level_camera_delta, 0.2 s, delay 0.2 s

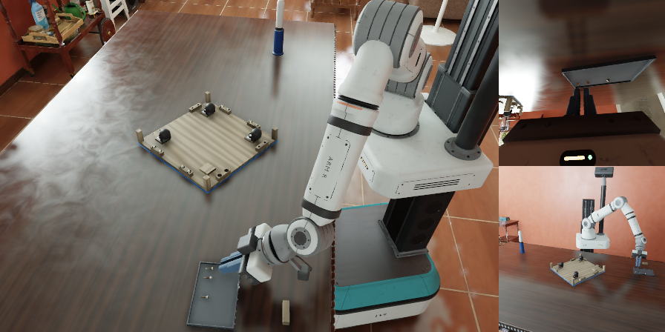R -48 733 470, -72 68 14, -20 0 -98, 6. Base. Camera 776, 0 68 73, 100 0 0

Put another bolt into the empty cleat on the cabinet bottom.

R491492573492515468498 B500500500
